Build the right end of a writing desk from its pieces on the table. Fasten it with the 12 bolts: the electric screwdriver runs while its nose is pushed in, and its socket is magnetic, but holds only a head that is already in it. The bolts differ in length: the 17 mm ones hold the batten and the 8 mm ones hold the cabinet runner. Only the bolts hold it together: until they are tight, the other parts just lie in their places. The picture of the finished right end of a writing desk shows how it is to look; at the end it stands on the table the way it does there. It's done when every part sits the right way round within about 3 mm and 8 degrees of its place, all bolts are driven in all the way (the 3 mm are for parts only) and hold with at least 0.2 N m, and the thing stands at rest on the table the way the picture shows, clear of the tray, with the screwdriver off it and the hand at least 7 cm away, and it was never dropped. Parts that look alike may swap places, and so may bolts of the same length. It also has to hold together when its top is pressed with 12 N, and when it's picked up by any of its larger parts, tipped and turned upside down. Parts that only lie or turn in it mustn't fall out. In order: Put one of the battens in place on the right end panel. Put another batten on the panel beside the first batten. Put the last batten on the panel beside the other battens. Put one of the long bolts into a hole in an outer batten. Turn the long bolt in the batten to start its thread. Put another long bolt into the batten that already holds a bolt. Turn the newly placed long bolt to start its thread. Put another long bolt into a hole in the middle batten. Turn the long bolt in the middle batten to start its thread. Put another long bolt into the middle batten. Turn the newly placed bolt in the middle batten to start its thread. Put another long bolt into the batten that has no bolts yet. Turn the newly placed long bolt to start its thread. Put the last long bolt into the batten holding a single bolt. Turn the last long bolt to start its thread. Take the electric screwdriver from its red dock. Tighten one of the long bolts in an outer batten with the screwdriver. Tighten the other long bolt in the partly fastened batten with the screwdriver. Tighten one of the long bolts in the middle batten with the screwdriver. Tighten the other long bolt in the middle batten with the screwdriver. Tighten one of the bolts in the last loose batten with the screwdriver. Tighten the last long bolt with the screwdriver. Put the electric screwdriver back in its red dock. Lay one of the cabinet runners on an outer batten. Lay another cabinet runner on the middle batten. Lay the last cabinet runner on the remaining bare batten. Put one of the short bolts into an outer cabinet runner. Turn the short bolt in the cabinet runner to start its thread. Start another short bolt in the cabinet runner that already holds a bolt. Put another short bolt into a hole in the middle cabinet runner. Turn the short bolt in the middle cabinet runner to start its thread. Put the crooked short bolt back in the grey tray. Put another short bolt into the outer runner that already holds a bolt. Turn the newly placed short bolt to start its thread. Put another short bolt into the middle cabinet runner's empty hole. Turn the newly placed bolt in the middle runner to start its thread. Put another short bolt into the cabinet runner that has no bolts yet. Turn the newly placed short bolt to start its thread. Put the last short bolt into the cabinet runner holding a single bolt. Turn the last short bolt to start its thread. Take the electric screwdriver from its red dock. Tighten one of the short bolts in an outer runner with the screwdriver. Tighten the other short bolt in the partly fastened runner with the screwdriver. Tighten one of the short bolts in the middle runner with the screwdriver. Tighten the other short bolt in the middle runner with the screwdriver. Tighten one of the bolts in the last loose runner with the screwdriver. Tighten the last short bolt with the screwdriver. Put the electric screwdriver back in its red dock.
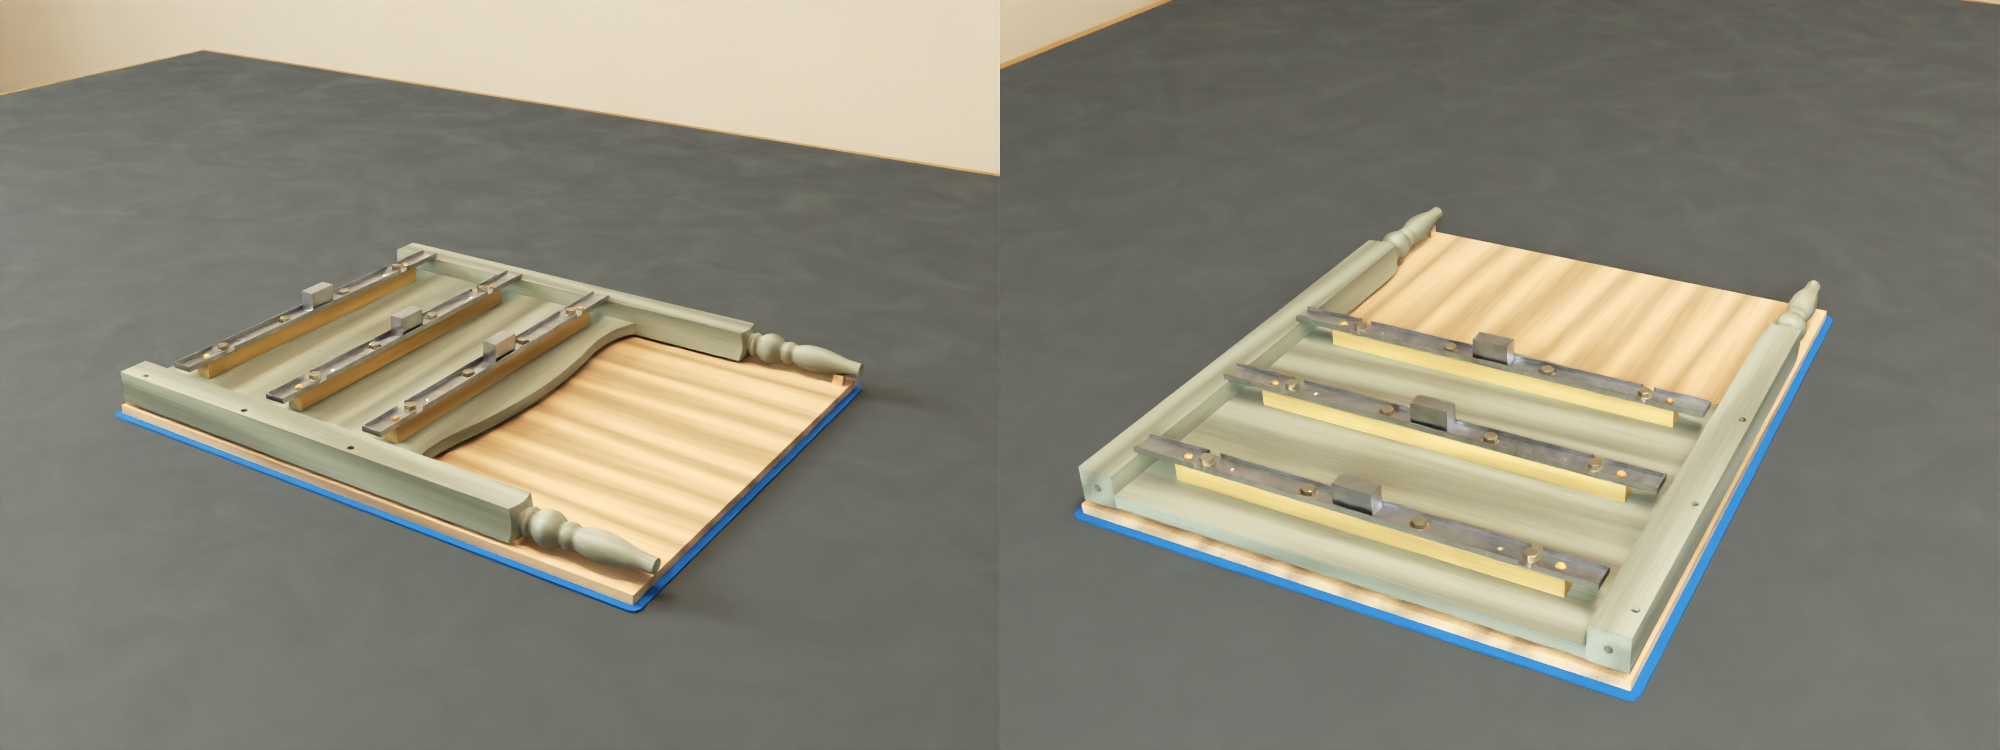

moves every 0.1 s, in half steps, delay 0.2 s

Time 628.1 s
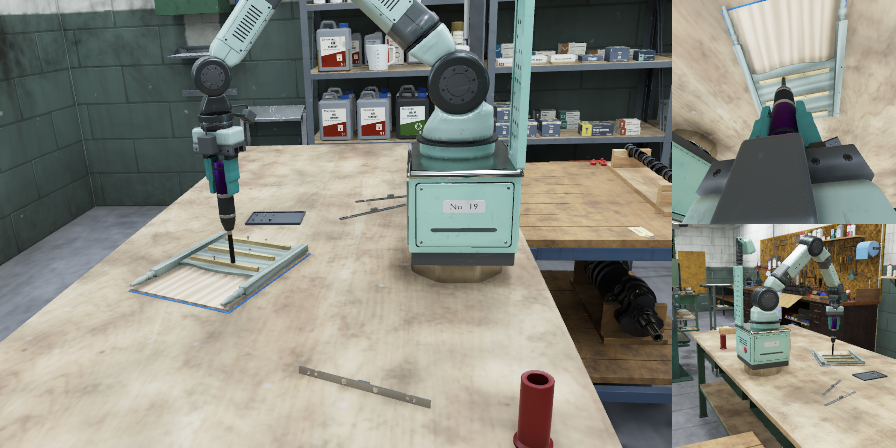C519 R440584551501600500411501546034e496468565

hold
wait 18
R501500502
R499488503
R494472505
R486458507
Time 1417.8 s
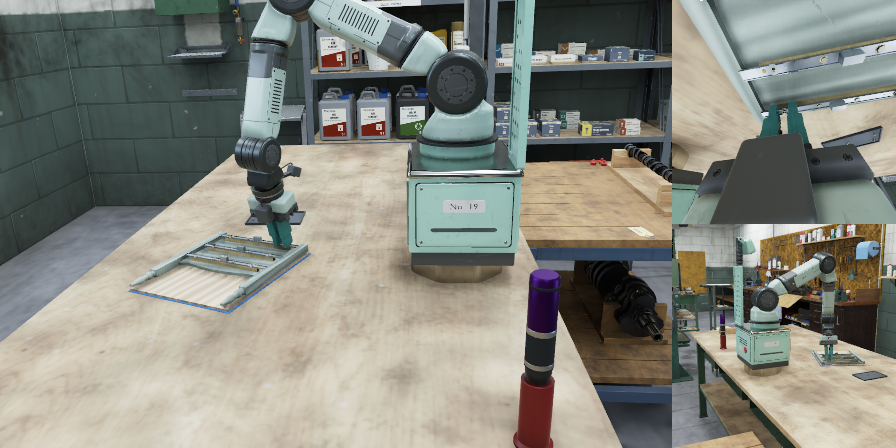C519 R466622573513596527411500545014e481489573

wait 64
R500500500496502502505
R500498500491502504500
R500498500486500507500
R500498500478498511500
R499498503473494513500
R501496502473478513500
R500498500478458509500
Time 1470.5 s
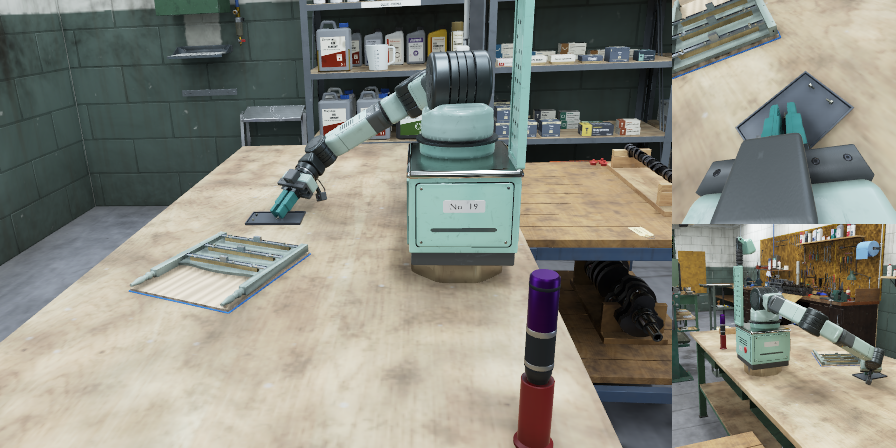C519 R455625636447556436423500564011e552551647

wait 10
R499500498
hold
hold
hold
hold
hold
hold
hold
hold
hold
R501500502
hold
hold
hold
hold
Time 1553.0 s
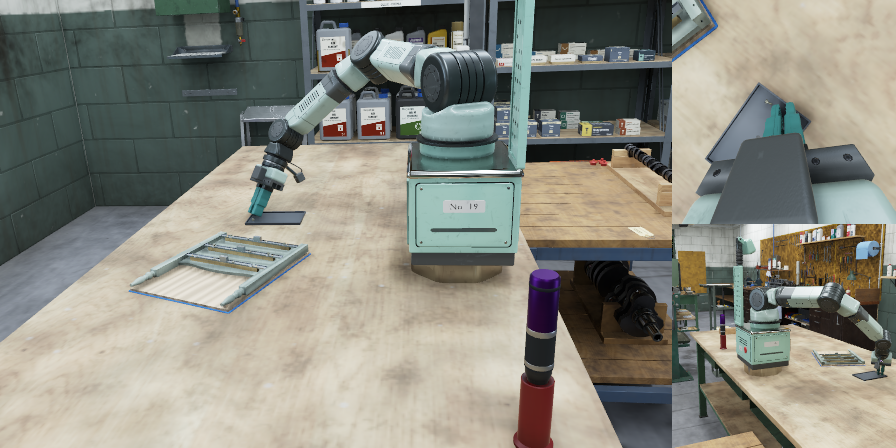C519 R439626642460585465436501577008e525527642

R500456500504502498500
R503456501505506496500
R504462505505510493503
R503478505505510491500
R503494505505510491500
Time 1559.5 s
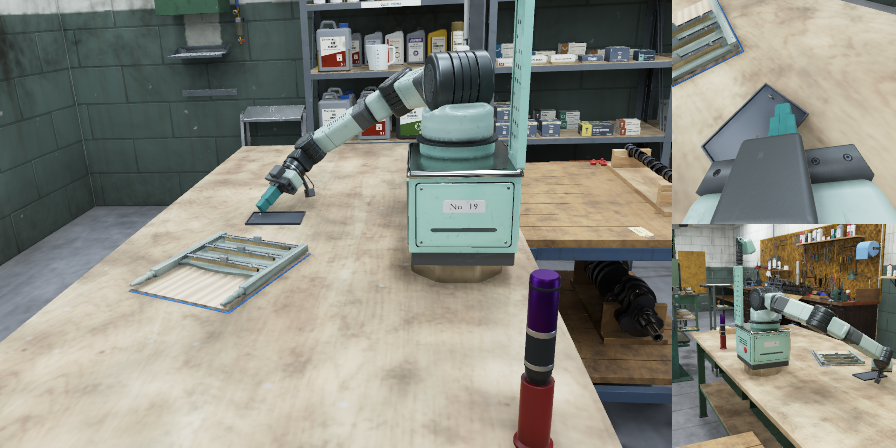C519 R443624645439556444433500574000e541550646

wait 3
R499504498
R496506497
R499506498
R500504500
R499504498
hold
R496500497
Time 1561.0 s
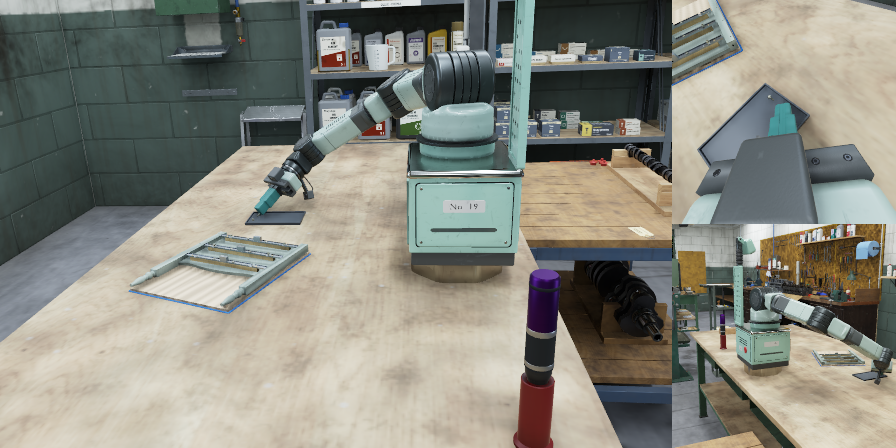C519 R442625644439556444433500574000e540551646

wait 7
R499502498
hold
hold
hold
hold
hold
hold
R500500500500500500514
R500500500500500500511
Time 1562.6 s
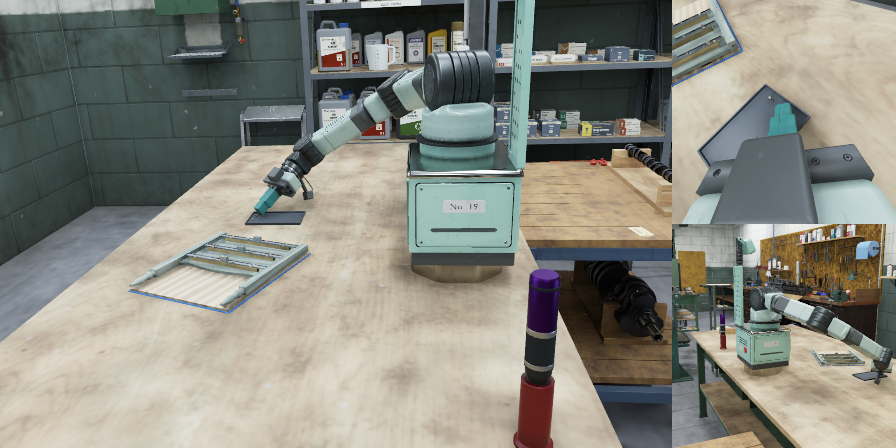C519 R442625644439556444433500574000e540551646

hold
hold
hold
hold
R497500499
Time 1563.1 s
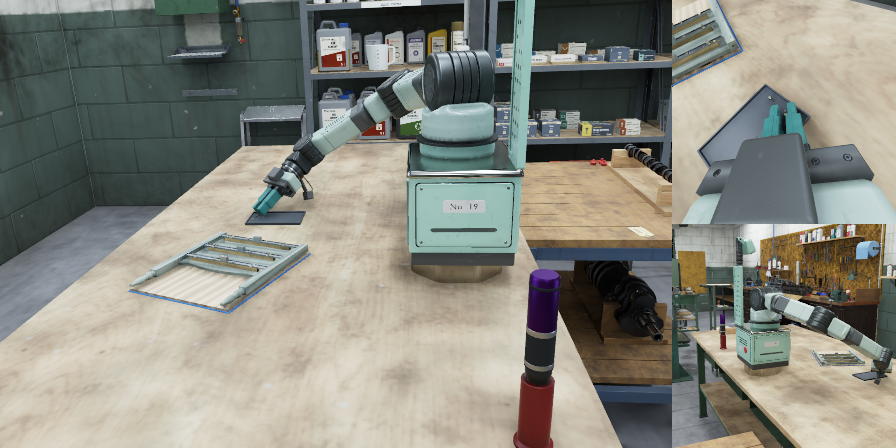C519 R442625644439556444433500574011e540551646

R496500497
R496500497
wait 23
R499500498
hold
hold
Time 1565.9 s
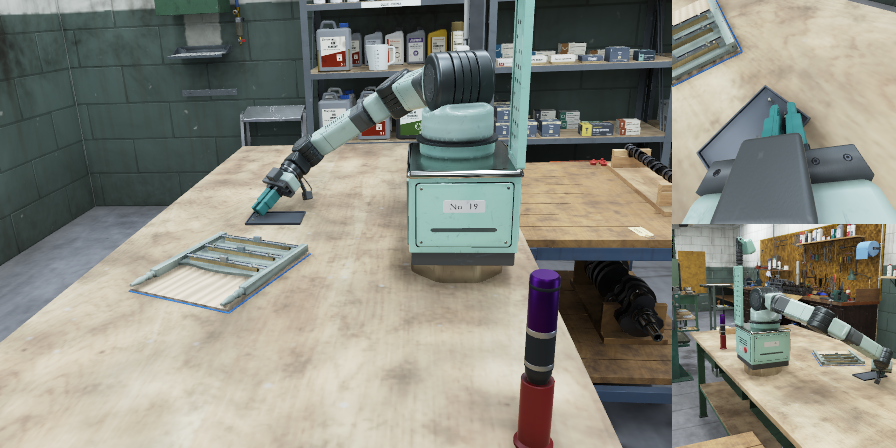C519 R441625644439556444433500574011e540551645

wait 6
R500500500500500500497
R500500500500500500509
hold
R500500500500500500497
hold
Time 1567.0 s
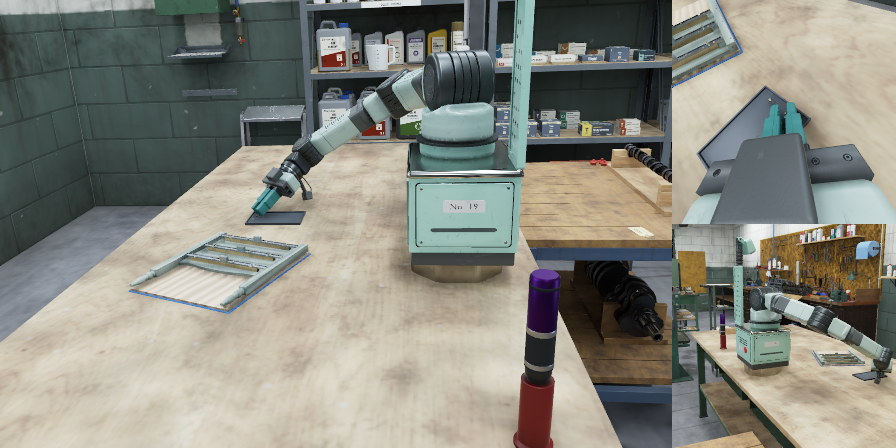C519 R441625644439556444433500574010e540551646

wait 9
R500500500500500500497
hold
hold
R500500500500500500507
hold
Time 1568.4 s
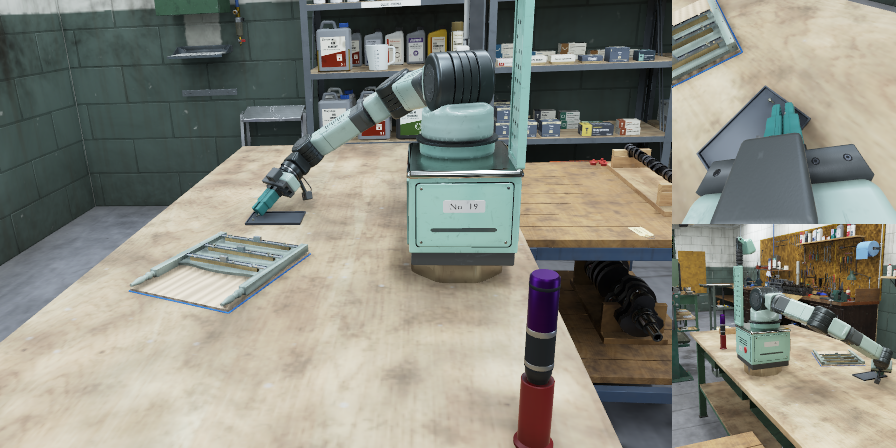C519 R441625644439556444433500574005e540551646

hold
hold
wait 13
R500496500
R500488500
R498476496502500499500
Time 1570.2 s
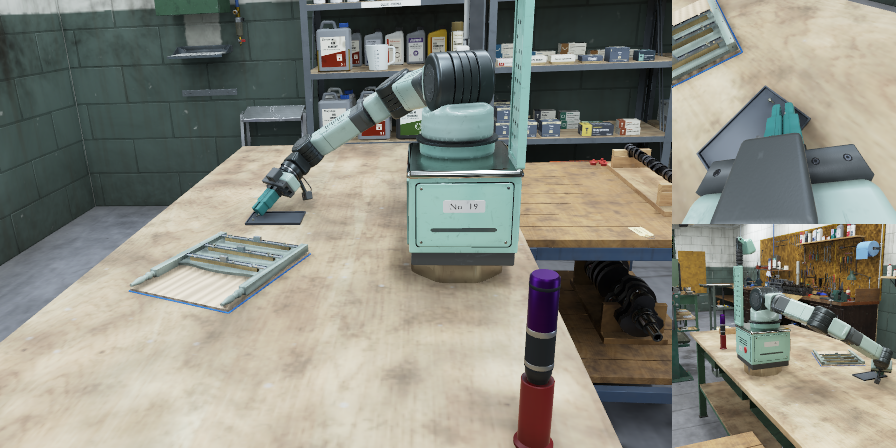C519 R441625643439556444433500574006e540551646

R497460488506496495500
R492452475512494488500
R484454452519492480500
R477458431524490475500
R475466417527490473500
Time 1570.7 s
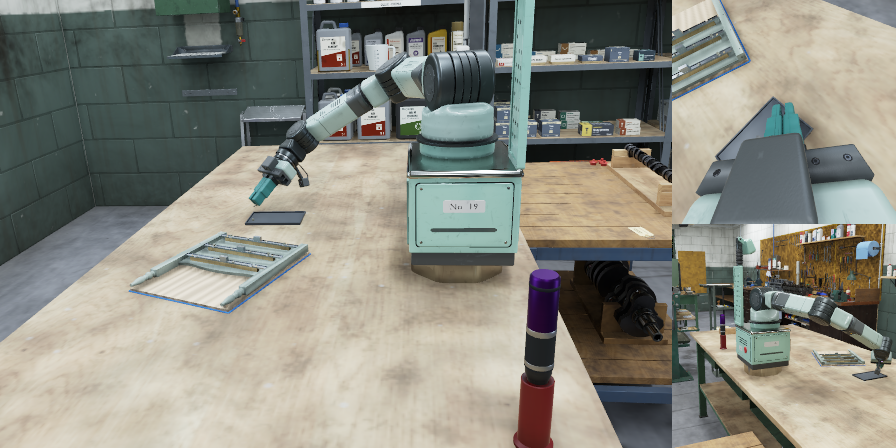C519 R438614636448569449429500571006e537535646

R477476411525490474500
R475482408525490474500
R472486407526490476500
R469490404526490476500
R469494408527490478500
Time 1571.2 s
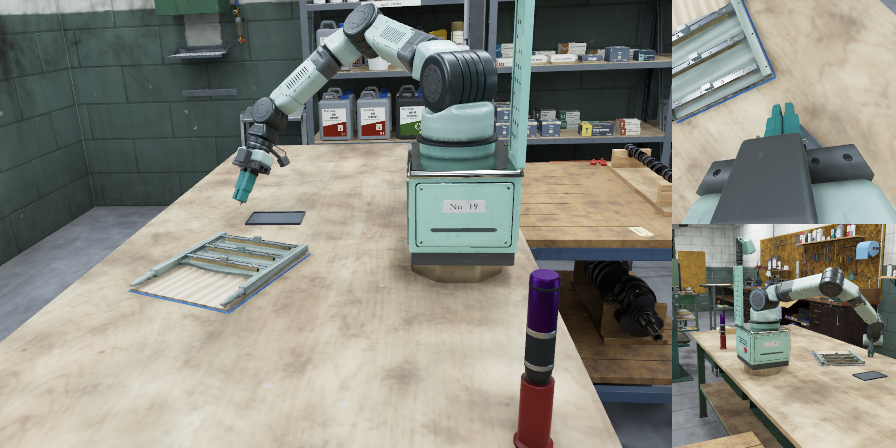C519 R432608611470589464423500564006e515506633

R470496406527490478500
R471500408527490478500
R471504408528490480500
R472508407526490481500
R473512408527490482500
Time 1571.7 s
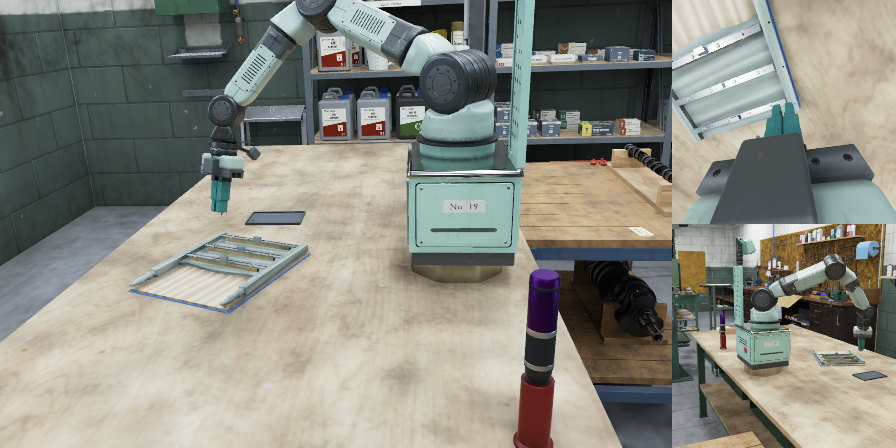C519 R424608586491599487417500556006e490494602

R477518416529490482500
R478520424527492482500e451532399
R481520434524492486500
R485522447521492488500
R489522454519494489500
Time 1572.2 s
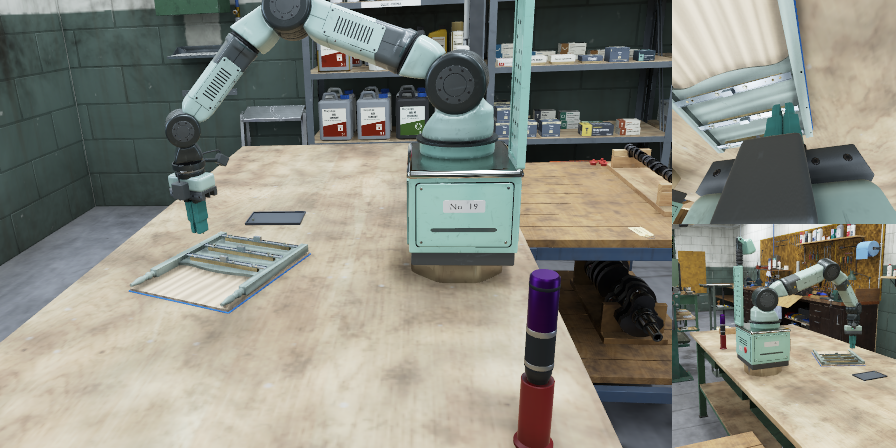C519 R419613566506599511413500549006e476500574

R491522469516496492500
R493520477511496495500
R497518488509496496500
R498514492507498496500
R498512496505498497500
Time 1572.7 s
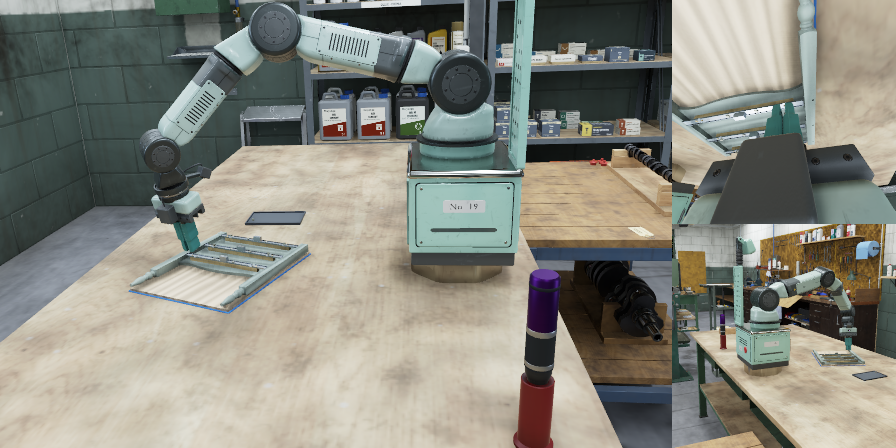C519 R417618559512597523411500546006e471509561

R499508498
R500506500
hold
hold
hold
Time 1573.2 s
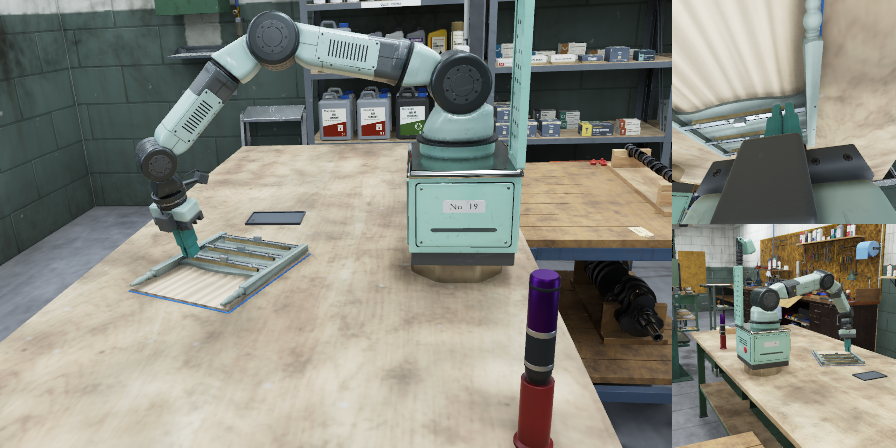C519 R417620558513596525411500545006e471511559

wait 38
R503500501
R505500502
R505502502
R505502502
R504502503
R501502502
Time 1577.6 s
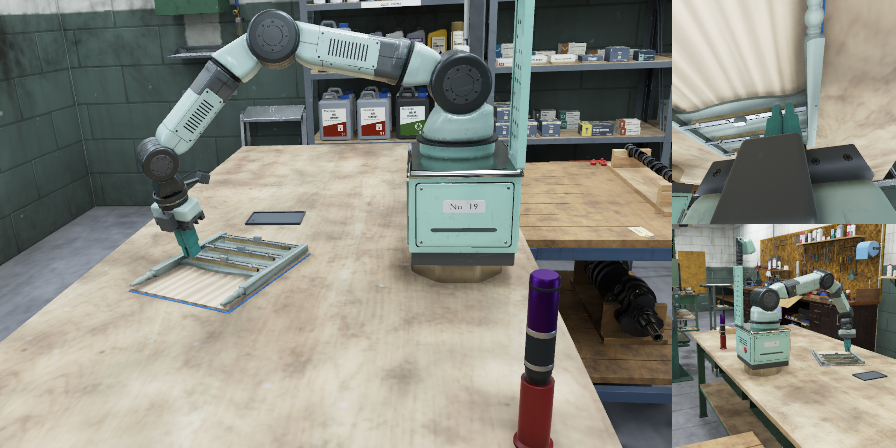C519 R418620559512596525411500545006e471511559

hold
R500502500
hold
hold
hold
hold
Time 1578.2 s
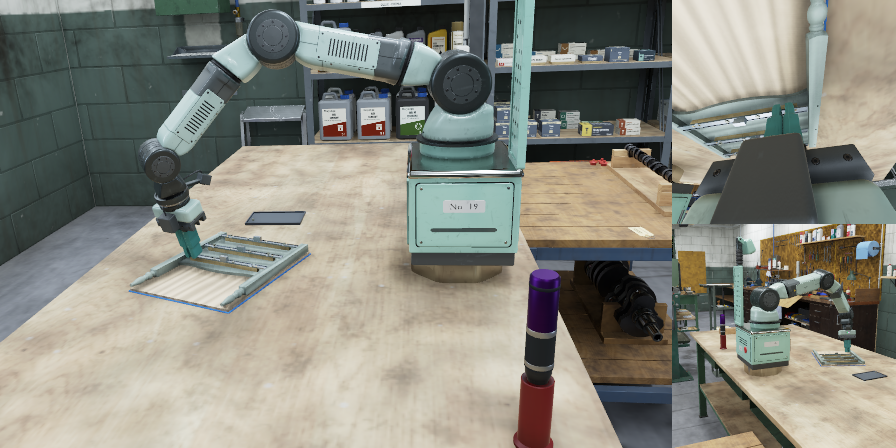C519 R418621559513596525411500545006e471511559

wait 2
R500502500
hold
R500504500
hold
R502502499
R502502499
hold
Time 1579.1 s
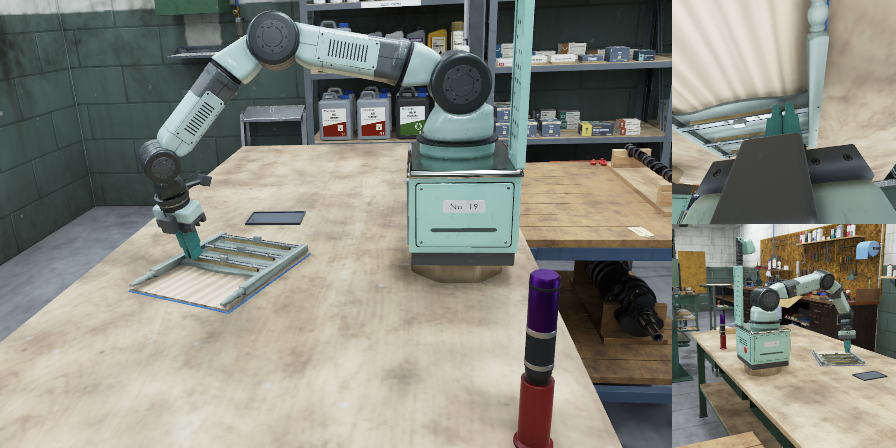C519 R418621559513596525411500545006e471511559

R500500500
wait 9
R496498502
R493498504
R495498503
hold
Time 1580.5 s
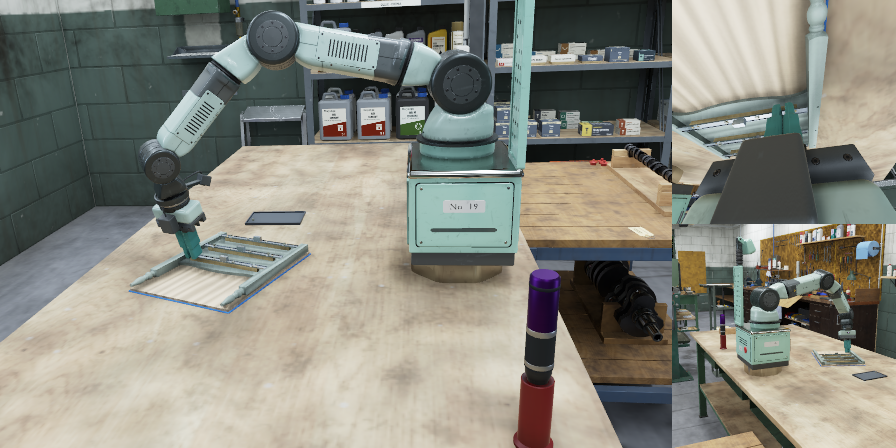C519 R417621559512596525411500545006e471512559

R500500500
R500504500
hold
R502504499
R500504500
R500504500
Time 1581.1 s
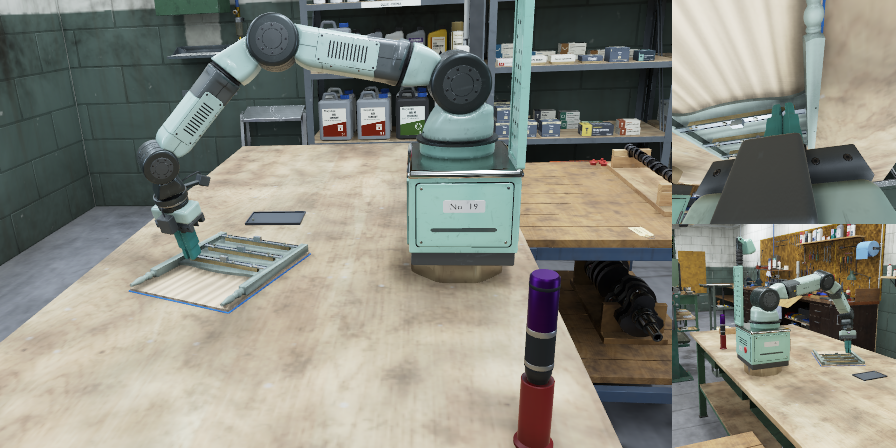C519 R417621559513596525411500545006e470512559

hold
R500502500
hold
R500502500
R500502500
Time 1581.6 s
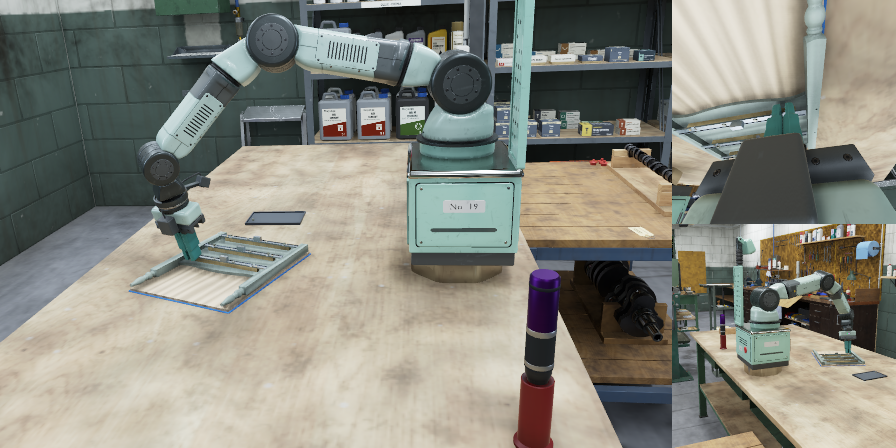C519 R417622559513596525411500545006e470513559

R500504500
hold
R500500500
hold
hold
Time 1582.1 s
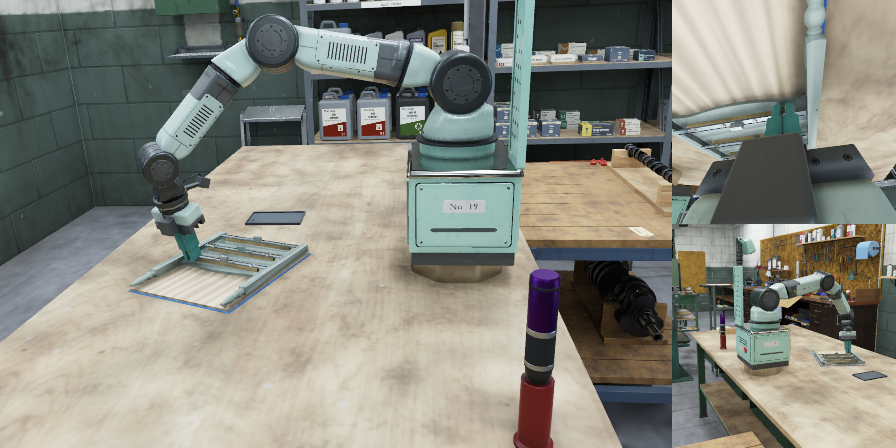C519 R417622559513596525411500545006e470513559

hold
hold
hold
hold
hold
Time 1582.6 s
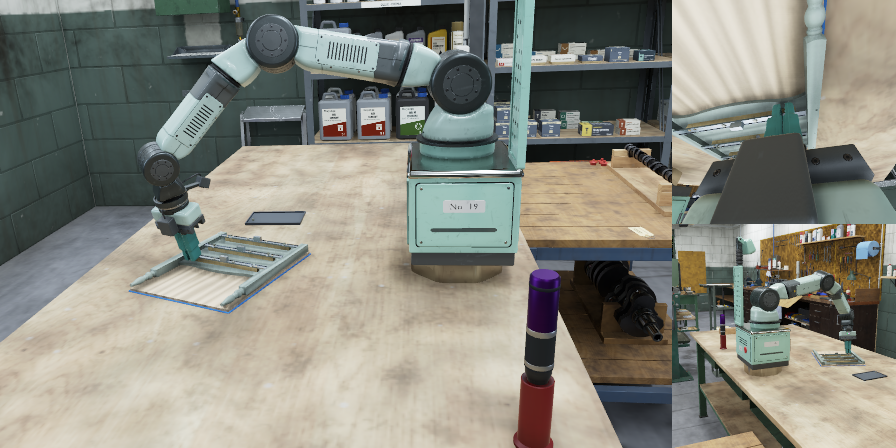C519 R417622559513596525411500545005e470513559

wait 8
R499498498
hold
R498500501
R500502500
R500504500
hold
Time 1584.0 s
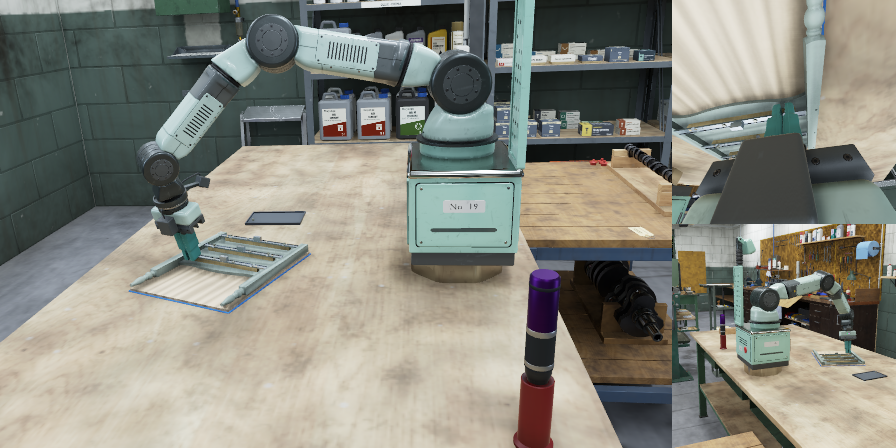C519 R417622559512596525411500545005e470513559

R500500500
hold
hold
hold
hold
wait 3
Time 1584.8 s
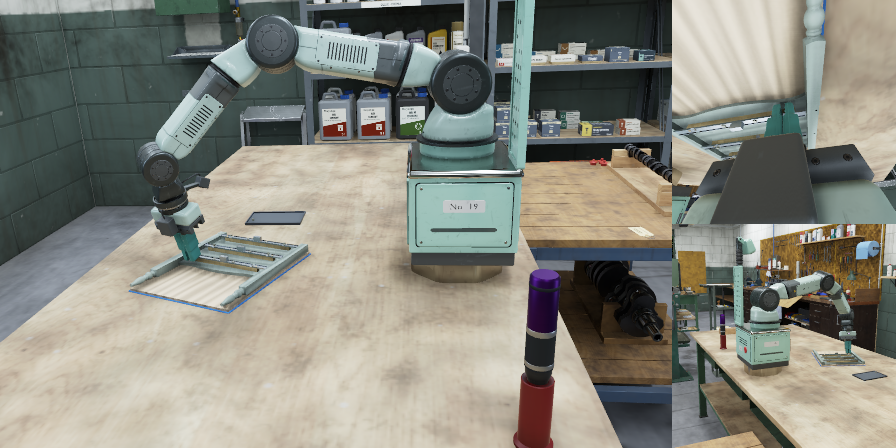C519 R417622559513596525411500545005e470513559

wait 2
R500498500
R502498499
hold
R500502500
hold
R500502500
R500502500
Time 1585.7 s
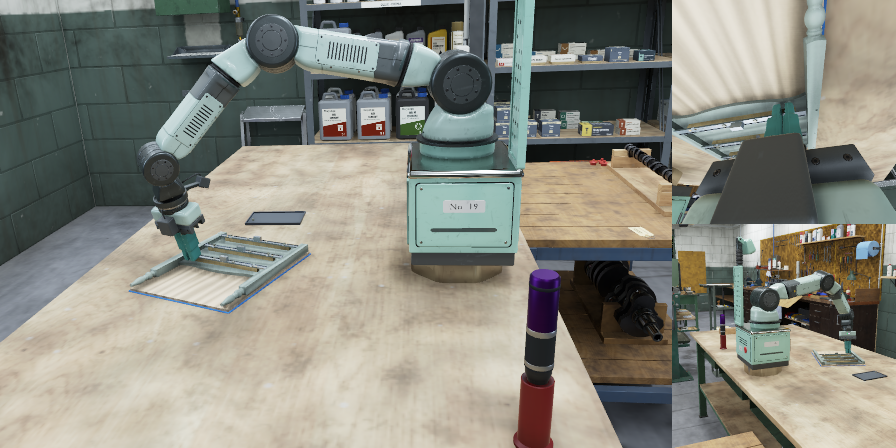C519 R417622559513596525411500545005e470513559

hold
R500504500
R500500500
hold
hold
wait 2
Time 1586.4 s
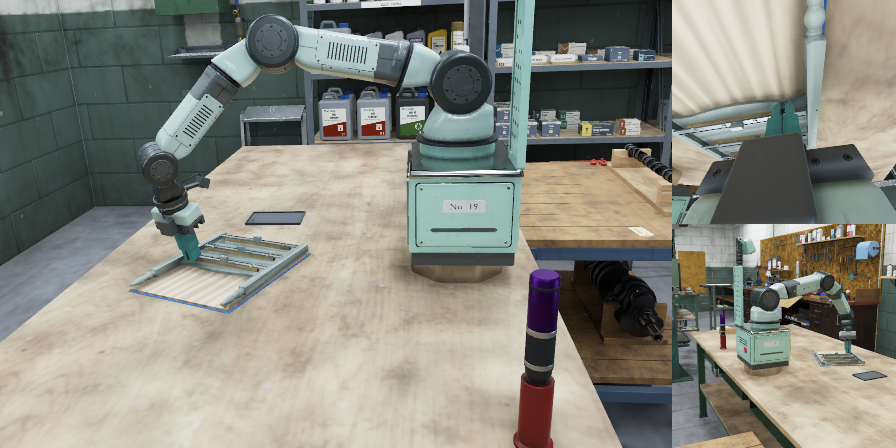C519 R417622559513596525411500545005e470513559

hold
hold
hold
hold
hold
hold
hold
R500502500
hold
R500500500
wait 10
R501498502
R501500502
R500504500
hold
hold
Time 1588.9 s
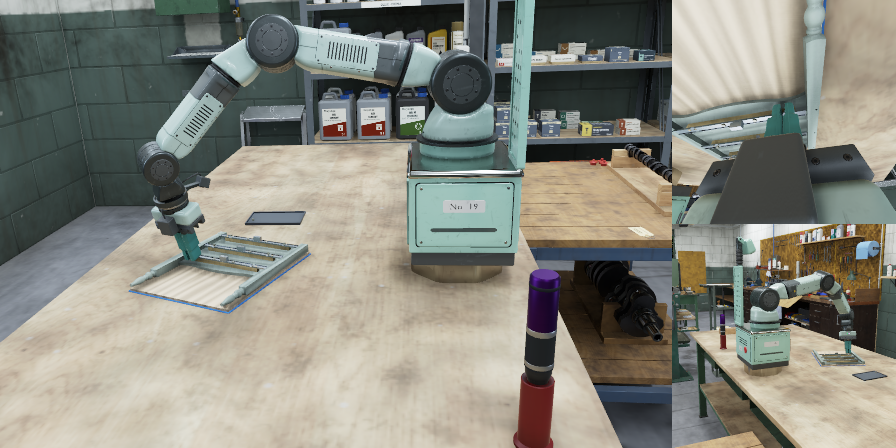C519 R417622559512596525411500545005e470513559

R500500500
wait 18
R500500500500500500515
R500500500500500500509
hold
hold
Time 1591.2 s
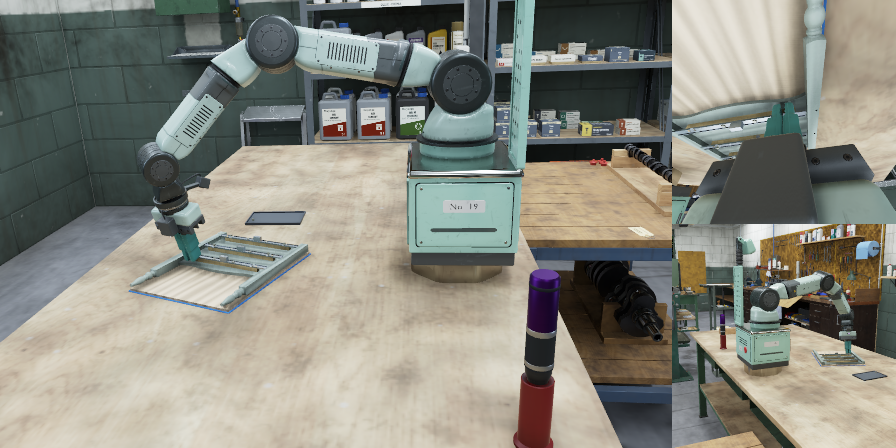C519 R417623559513596525411500545013e470513559

hold
hold
hold
hold
hold
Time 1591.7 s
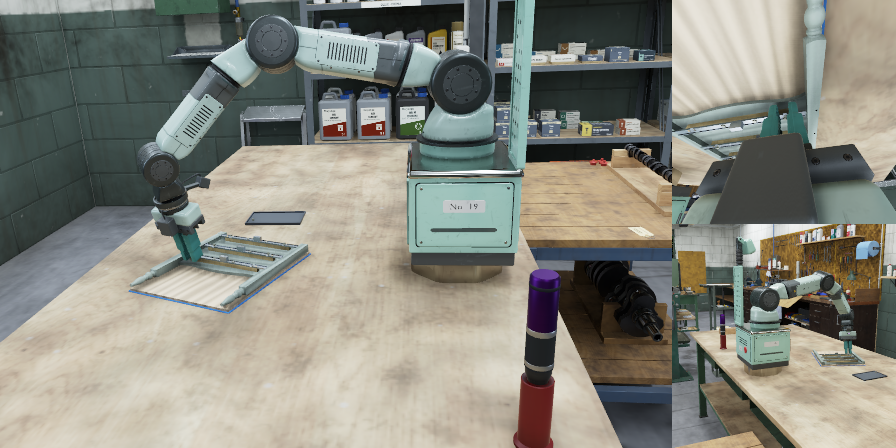C519 R417623559513596525411500545014e470513559

hold
hold
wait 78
R500500500498500501505
R502498499493500504500
R503496501487500506500
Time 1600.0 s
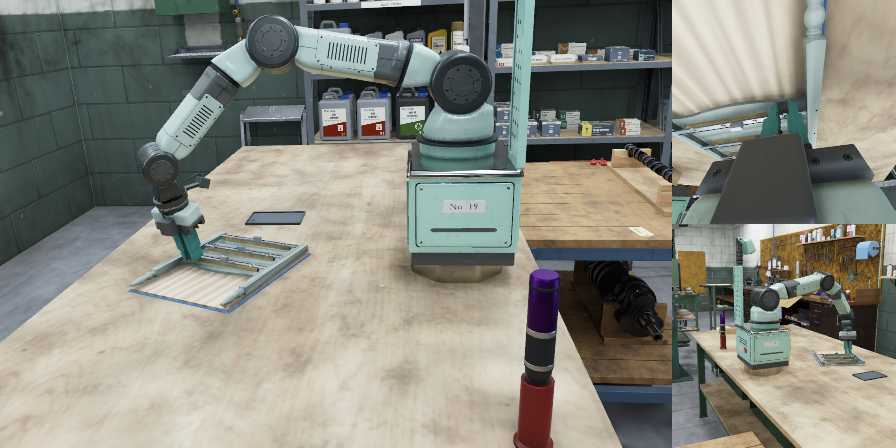C519 R417623559512596524411500545018e470513559

R503496505480500510500
R503494505475498512500
R503494505475486512500
R505496506478470511500
R505498506485450505500
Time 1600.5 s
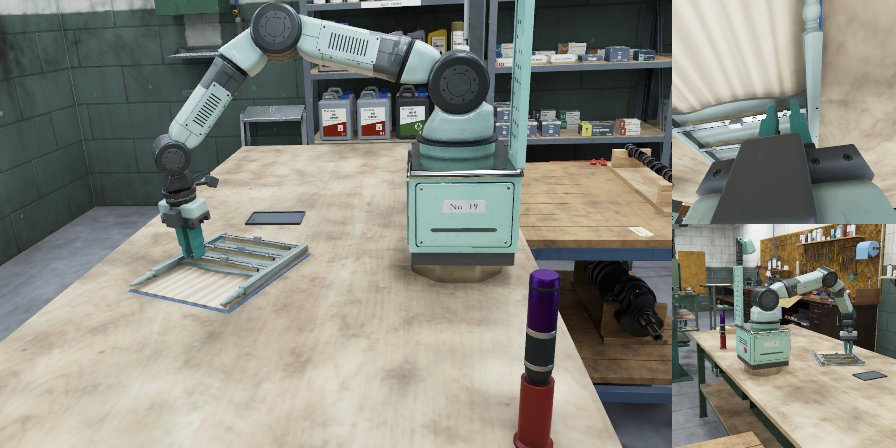C519 R418621560503600507409500541019e473506571

R504498507492432502500
R502502504498424501500
R502504504500426500500
R501502502500440500500
R500502500500458500500
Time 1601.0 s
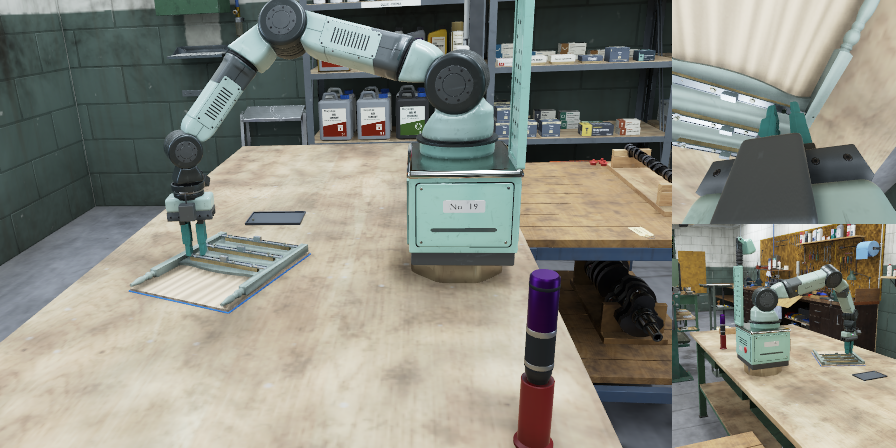C519 R419621562500600500401500483019e475507581

R500502500500480500500
hold
hold
R500500500500500500500
hold
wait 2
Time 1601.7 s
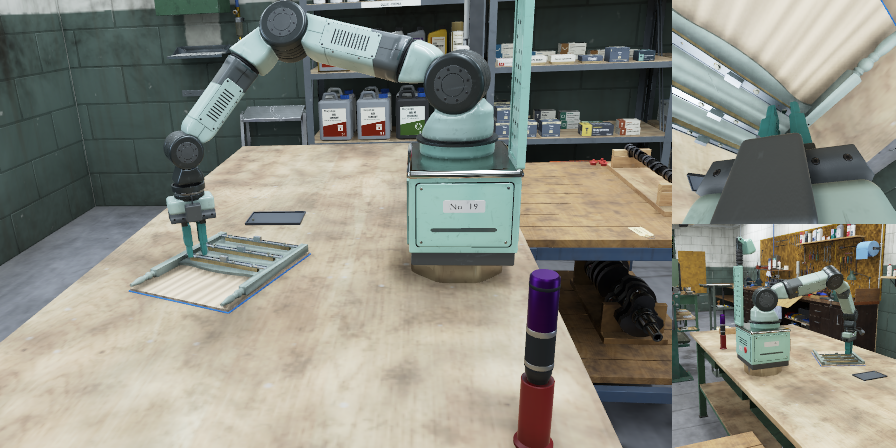C519 R419622562500600500407500464019e475508583

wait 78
R500500500500500500496
hold
hold
hold
R500500500500500500496
R500502500
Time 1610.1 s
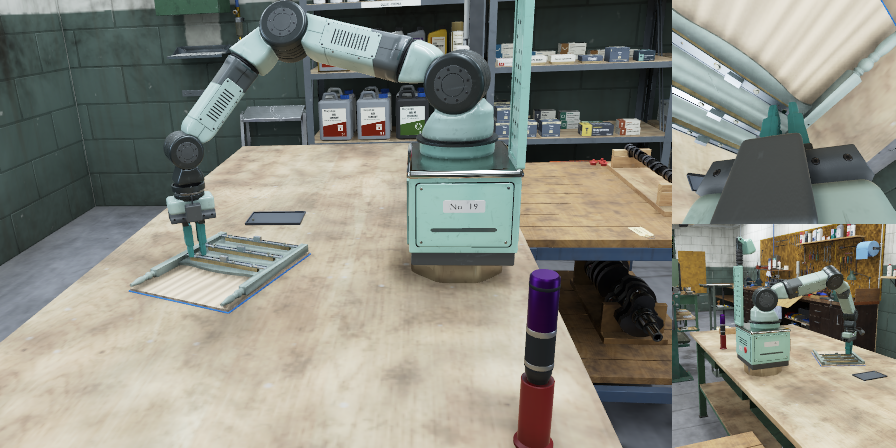C519 R419622562500600500407500464015e475508583

hold
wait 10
R498498501
R497498499
R497498499
hold
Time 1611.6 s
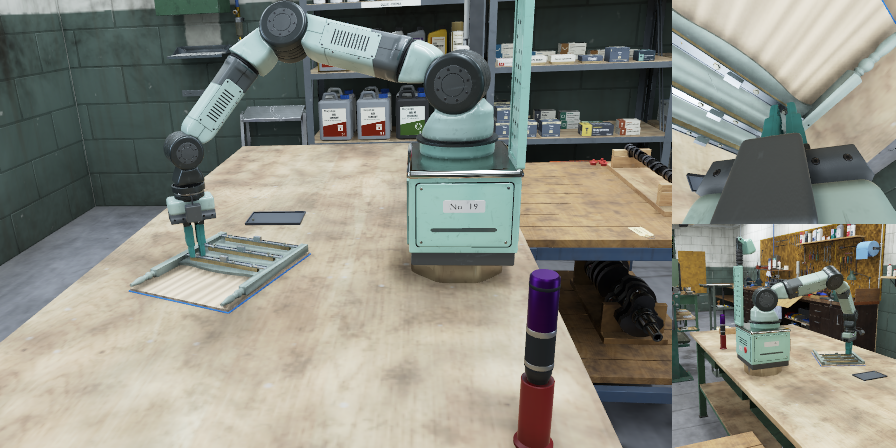C519 R418622562500600500407500464011e475508583

hold
hold
hold
hold
hold
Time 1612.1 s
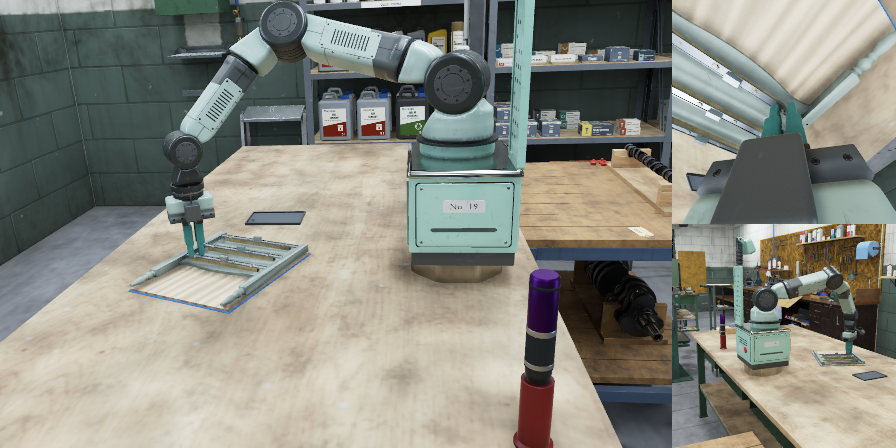C519 R418622562500600500407500464011e475508583

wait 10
R498500501500500500497
R498500501500500500507
hold
R502500499500500500497
hold
R500500500500500500497
hold
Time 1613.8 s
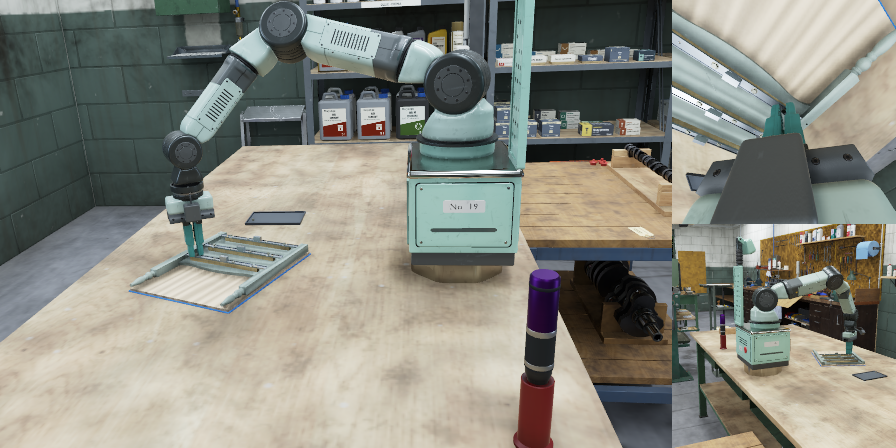C519 R418622562500600500407500464006e475508583

hold
hold
R500500500500500500507
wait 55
R500502500
R500504500
R500504500500498500500
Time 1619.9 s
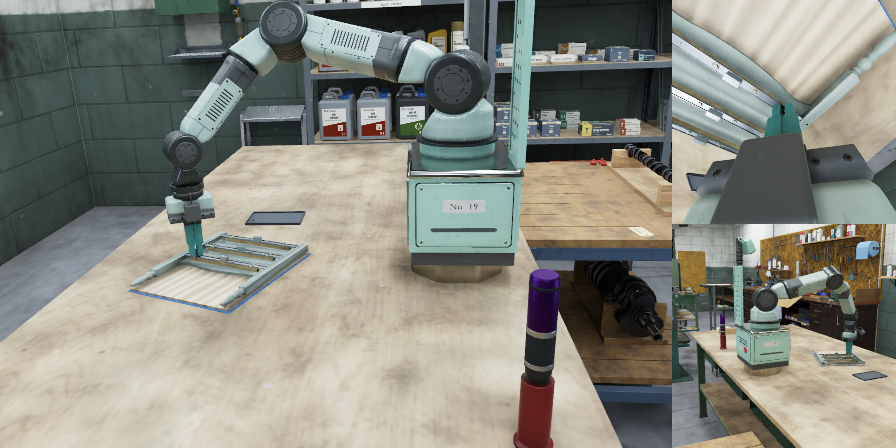C519 R418622562500600500407500464005e475508583

R500504500500486500500
R500504500500472500500
R500504500500452500500
R500502500500432500500
R500502500500422500500
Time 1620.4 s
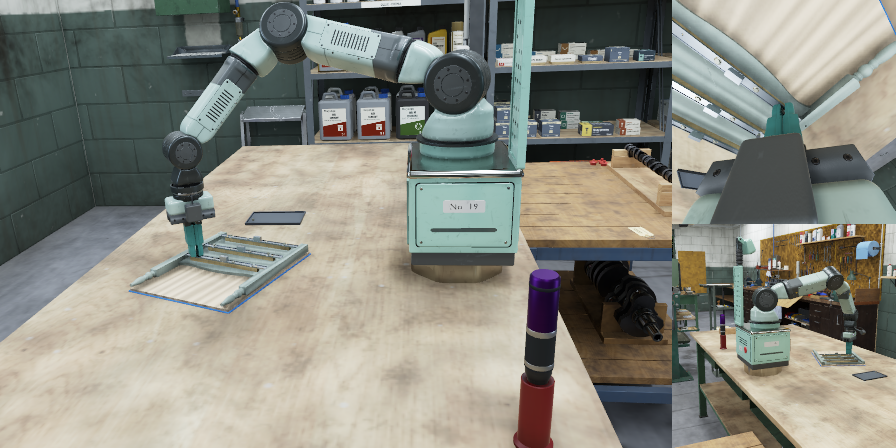C519 R418622562500600500413500451005e475509584

R500504500500424500500
R498504501498438501500
R498504501498456501500
R498504501500476500500
hold
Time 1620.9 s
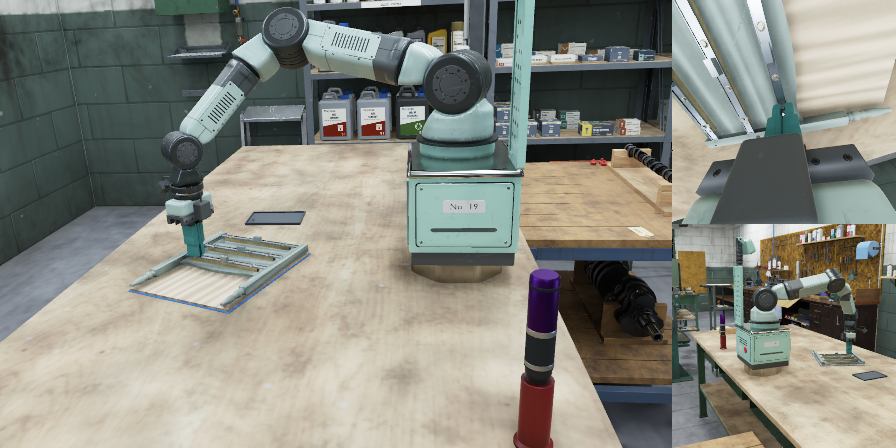C519 R418622562501600500458500409005e476512588

hold
hold
Re497492490
hold
hold
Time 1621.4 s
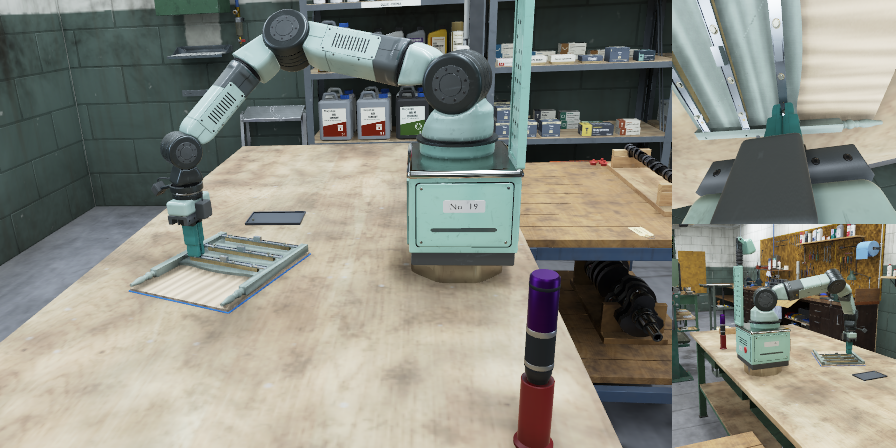C519 R418622562501600500464500407005e476512588

hold
R498502501501504502500
R500502500501520502500
R500504500500540500500
R500504500500564500500
R500502500500582500500
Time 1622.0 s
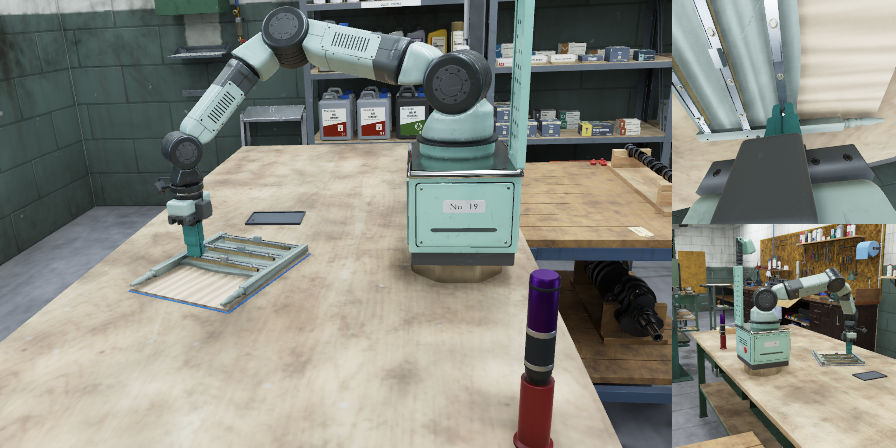C519 R418622562500600500455500411005e476511586

R500502500500594500500
R500502500500594500500
R500504500500596500500
R500504500502596499500
R500502500502596499500
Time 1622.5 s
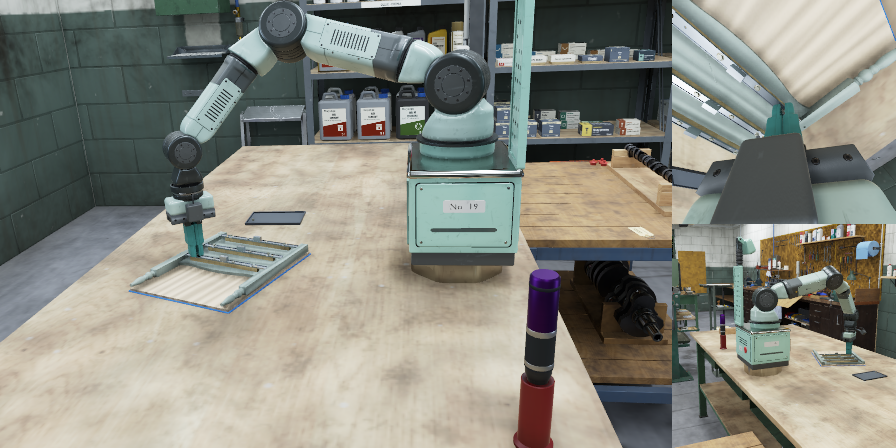C519 R418622562500600499405500469005e475507580

R500502500500596500500
R500502500500596500500
R500504500502594499500
R500504500502594499500
R500502500500594500500
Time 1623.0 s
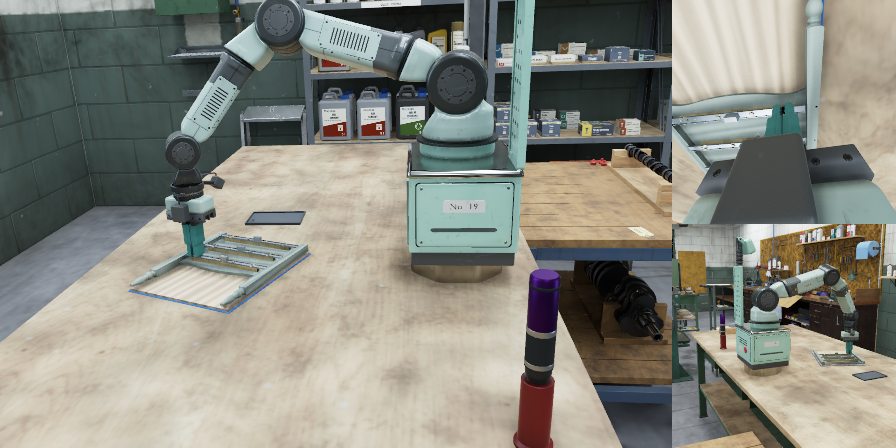C519 R418622562500600499417501555005e474504571

R500502500500594500500
R500502500502596499500
R500502500502596499500
R500502500500594500507
R503502501500596500500
